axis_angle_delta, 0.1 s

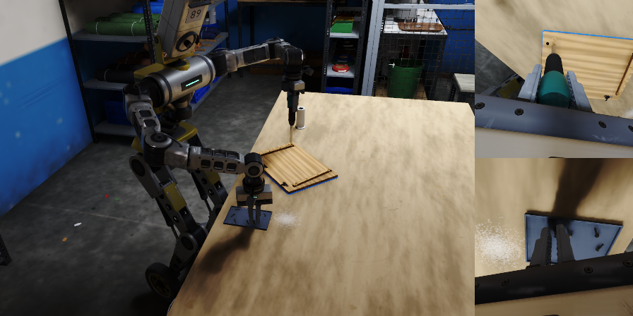R 538 -219 26, 0 0 -100, -76 -65 0, 10. L 387 289 200, 0 0 -100, 82 -57 0, 36. Base. Camera 1139 -1091 888, -52 69 -51, 81 59 -4

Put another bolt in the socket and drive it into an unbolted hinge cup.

right position: 0.0 0.0 -0.7; rotation: 0.00 0.00 1.00 4.0; gripper: 1.0
left position: 0.0 -0.1 0.0; rotation: 0.11 -0.99 0.14 0.1; gripper: 2.6
base: 0.0 0.0 0.0
